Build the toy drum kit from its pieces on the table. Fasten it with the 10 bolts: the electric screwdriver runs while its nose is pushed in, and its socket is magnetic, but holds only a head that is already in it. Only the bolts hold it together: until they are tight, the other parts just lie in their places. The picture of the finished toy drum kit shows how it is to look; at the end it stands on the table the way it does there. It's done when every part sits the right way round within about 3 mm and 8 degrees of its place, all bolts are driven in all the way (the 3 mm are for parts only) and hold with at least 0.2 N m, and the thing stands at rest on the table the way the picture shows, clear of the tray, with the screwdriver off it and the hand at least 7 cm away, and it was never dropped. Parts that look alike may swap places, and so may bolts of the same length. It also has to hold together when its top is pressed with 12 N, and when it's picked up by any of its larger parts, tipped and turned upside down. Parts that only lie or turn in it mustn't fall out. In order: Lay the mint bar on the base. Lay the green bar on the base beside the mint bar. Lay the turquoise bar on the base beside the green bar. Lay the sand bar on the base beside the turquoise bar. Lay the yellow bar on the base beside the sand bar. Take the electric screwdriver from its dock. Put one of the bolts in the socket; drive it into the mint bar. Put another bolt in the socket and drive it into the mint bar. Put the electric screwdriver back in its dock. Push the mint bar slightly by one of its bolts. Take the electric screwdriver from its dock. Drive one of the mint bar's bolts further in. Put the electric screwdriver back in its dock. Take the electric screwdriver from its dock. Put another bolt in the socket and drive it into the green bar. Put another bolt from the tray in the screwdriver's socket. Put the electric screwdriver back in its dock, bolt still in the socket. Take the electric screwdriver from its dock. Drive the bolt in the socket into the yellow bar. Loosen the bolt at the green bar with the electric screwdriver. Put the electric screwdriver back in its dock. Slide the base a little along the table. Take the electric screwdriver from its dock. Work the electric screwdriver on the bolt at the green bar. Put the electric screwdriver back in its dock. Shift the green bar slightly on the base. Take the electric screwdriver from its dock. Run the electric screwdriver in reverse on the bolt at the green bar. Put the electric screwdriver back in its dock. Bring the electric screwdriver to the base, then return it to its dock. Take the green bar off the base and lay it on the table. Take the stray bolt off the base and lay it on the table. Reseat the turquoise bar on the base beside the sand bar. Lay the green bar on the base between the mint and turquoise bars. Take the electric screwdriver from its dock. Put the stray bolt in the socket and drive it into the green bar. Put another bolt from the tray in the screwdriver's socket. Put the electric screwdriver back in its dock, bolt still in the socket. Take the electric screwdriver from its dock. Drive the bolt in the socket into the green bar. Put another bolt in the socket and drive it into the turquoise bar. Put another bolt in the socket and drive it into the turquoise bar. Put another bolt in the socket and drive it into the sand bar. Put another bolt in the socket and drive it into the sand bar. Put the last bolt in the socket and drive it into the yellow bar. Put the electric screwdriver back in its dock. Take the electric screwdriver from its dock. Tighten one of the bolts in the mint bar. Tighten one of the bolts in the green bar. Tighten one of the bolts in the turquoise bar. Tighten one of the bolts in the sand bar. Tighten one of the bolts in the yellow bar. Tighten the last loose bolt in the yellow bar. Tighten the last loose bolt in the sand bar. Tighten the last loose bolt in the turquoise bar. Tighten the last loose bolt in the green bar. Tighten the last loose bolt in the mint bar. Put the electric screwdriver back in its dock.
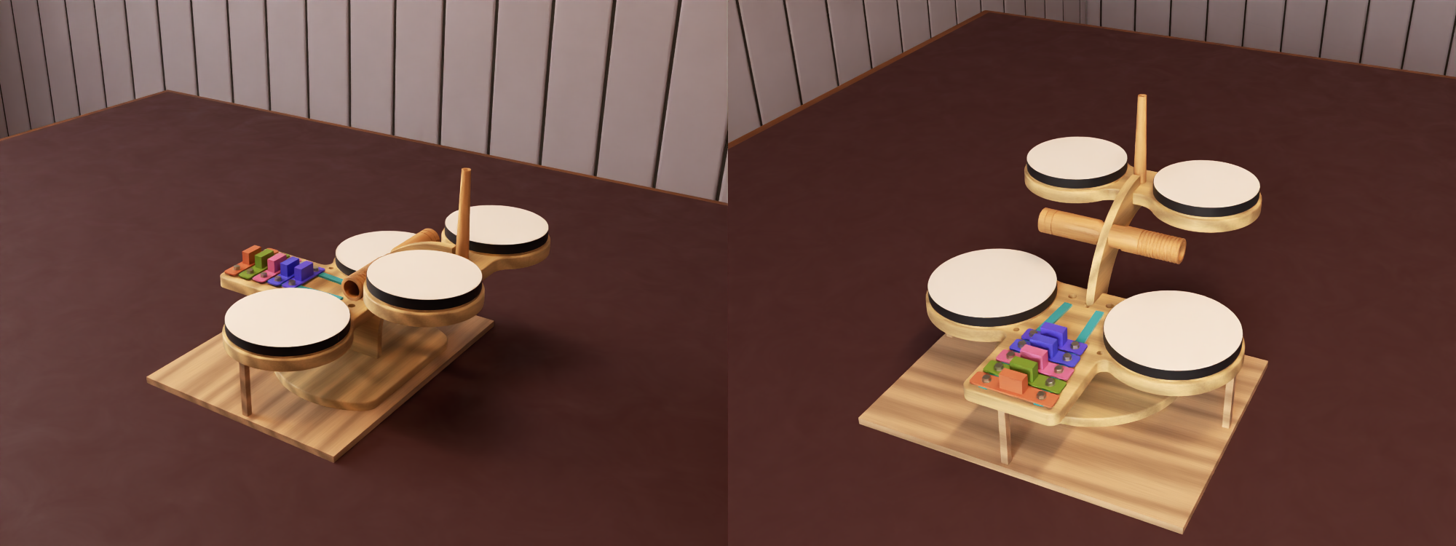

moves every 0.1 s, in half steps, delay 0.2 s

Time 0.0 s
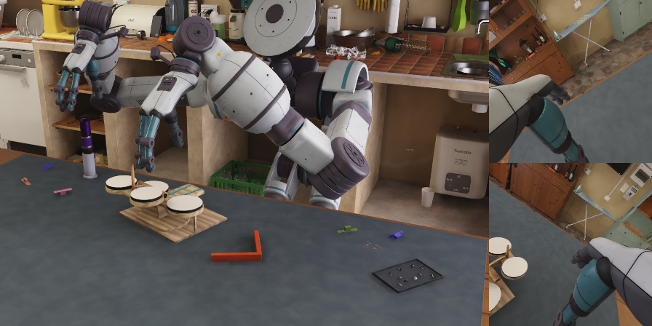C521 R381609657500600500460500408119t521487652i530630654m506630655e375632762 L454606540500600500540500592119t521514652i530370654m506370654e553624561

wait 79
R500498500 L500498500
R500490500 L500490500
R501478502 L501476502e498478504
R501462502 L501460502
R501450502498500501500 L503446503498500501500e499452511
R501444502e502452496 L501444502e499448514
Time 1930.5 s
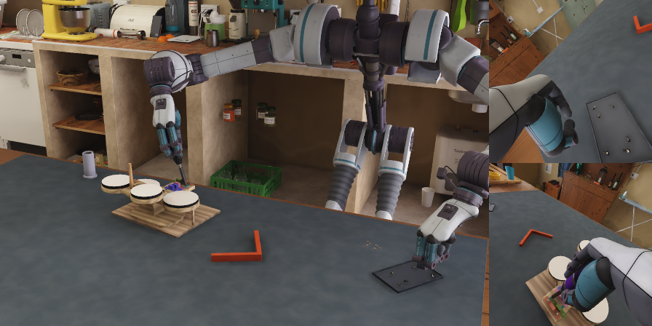C521 R447649658523597502493504400025t522536653i533580654m509583653e448618793 L609678541500600500578500563000t524456634i527428636m509446593e719626626

R502500499493468500500
R500502500493470500500
R500502500494470499500
R500502500494470499500t501526491
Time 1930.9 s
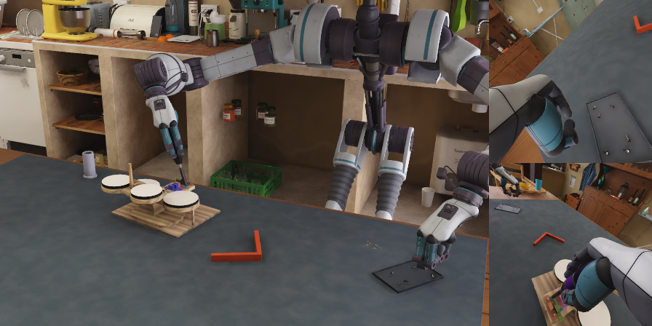C521 R447649658522597502518498402025t522536653i533580654m510583653e449622789 L609678541500600500578500562000t524456634i527428636m509446593e719626626

R502502499494474499500
hold
R500500500500496500500t500526491i498491498
hold
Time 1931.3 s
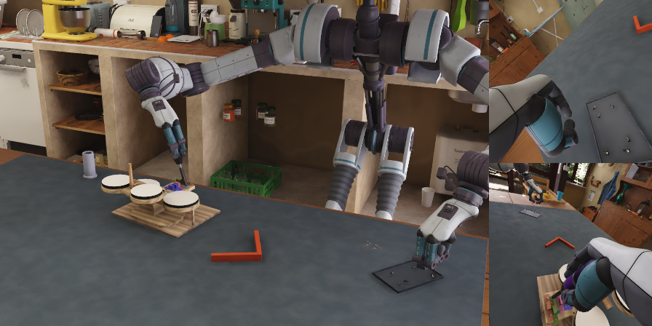C521 R447649658522597502534494406025t523536653i533580654m510583653e449625785 L609678541500600500578500562000t524456634i527428636m509446593e719626626

hold
hold
hold
Re516544483
hold
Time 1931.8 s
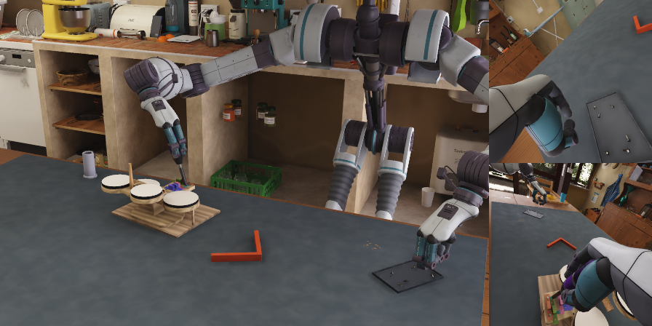C521 R447649658522597503534495406025t523536653i533580654m510583653e449625785 L609678541500600500578500562000t524456634i527428636m509446593e719626626

hold
hold
hold
hold
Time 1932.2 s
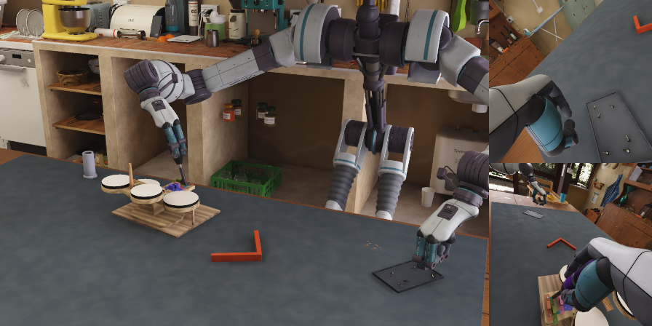C521 R447649658523597503534495406025t523536653i533580654m510583653e451631782 L609678541500600500578500563000t524456634i527428636m509446593e719626626

hold
hold
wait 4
R500500500500498500500
R500500500498494501500
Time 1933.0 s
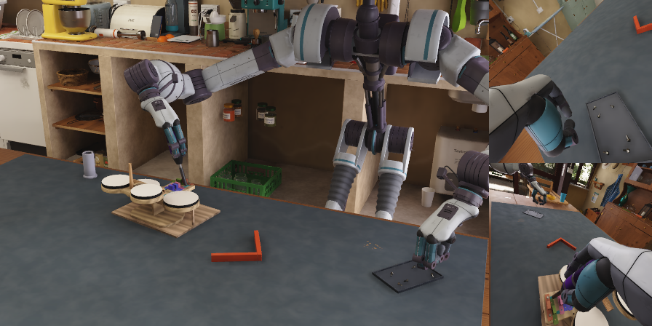C521 R447649658523597503534495406025t523536653i533580654m510583653e451631782 L609678541500600500578500562000t524456634i527428636m509446593e719626626

R502498499497488499500
R502496499497486499500
R501496497497486499500
R500496500497486502500
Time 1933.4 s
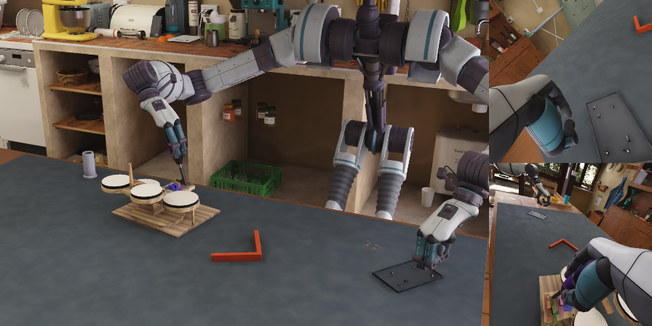C521 R447649658522597503542493409025t523536653i533580654m510583653e451632781 L609678541500600500578500563000t524456634i527428636m509446593e719626626

R500496500496486500500
R500496500497486499500
R497496499497486499500
R497496499497488499500
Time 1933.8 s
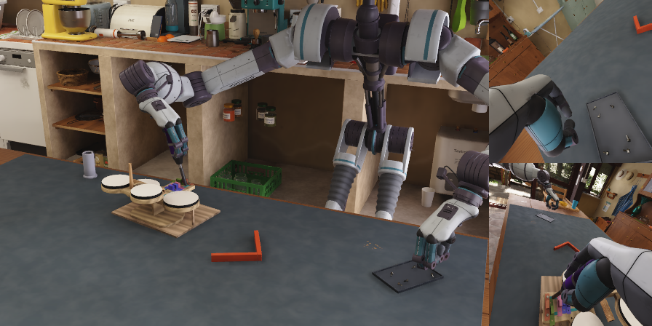C521 R447649658522597503550491414025t523536653i533580654m510583653e451633778 L609678541500600500578500563000t524456634i527428636m509446593e719626626

R500494500497488499500
R501494502497486499500
R501494502497486502500
R500494500497486502500m499484493
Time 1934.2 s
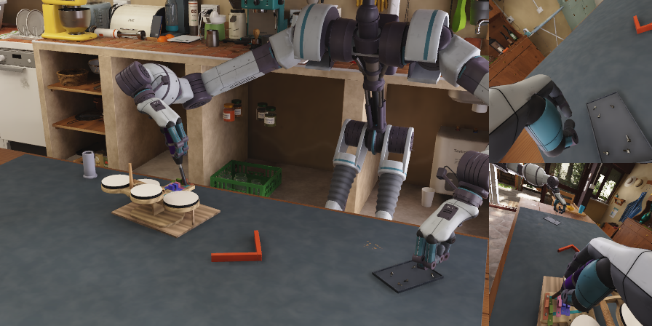C521 R447648658522597503558489419025t523536653i533580654m510583653e451633775 L609678540500600500578500563000t524456634i527428636m509446593e719626626

R500494500497486499500
R500494500497486499500
R500494500497486499500
R500494500497486499500
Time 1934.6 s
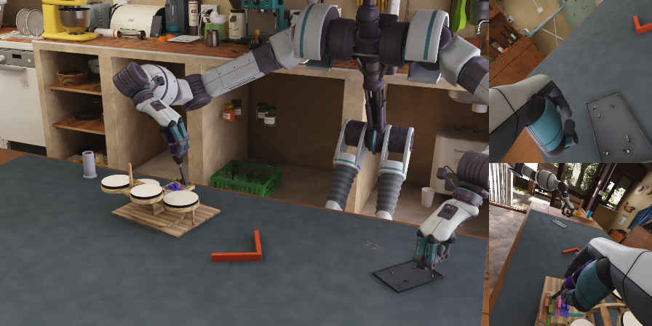C521 R447648658522598503565488425025t523536653i533580654m509583653e451634772 L609678540500600500578500563000t524456634i527428636m509446593e719626626

R498494501497486499500t499526491
R500494500498486501500
R500492500497488502500
R498492501496488500500
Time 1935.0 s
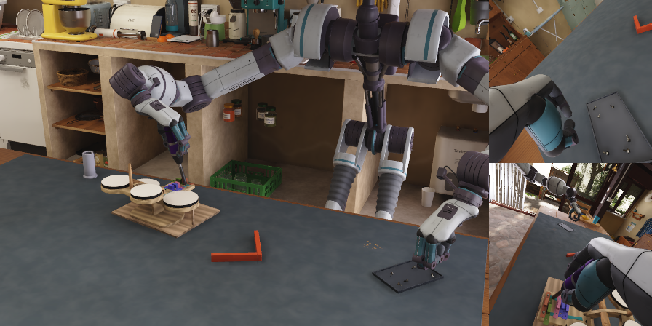C521 R447648658521598503574486434025t523536653i533580654m509583653e451634768 L609678540500600500578500563000t524456634i527428636m509446593e719626626

R498492501497488499500
hold
R500494500
hold
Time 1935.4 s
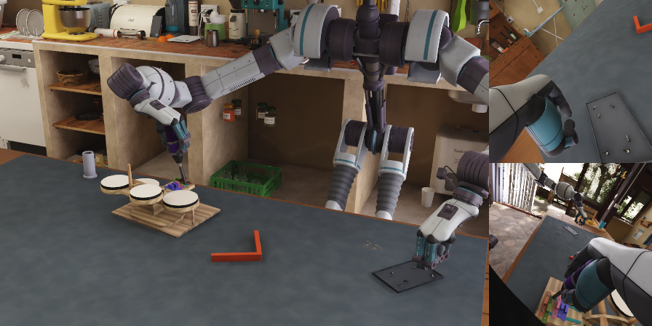C521 R447648658521598503577485439025t522536653i533580654m509583653e451634766 L609678540500600500578500563000t524456634i527428636m509446593e719626626

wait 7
R501498502
R501500502
R503502501
R503502501
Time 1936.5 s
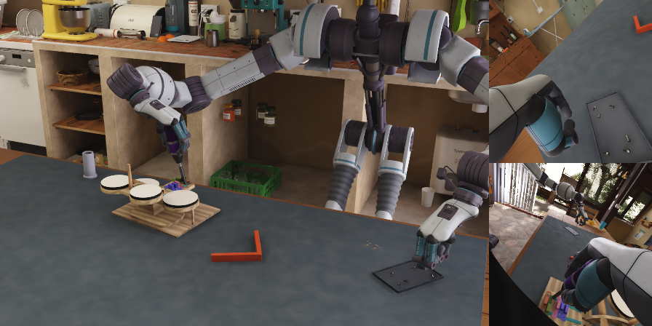C521 R447648658521598503577485438025t522536653i533580654m509583653e451635766 L609678540500600500578500562000t524456634i527428636m509446593e719626626

hold
R500498500
hold
hold
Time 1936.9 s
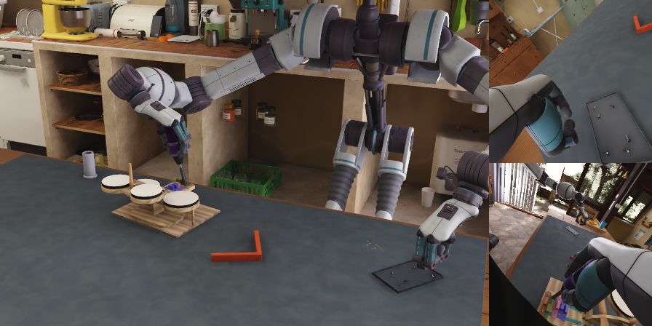C521 R447649658521598503577485438025t522536653i533580654m509583653e451635766 L609678541500600500578500562000t524456634i527428636m509446593e719626626

hold
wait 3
Rm499484494
R500496500
R500496500500506500500
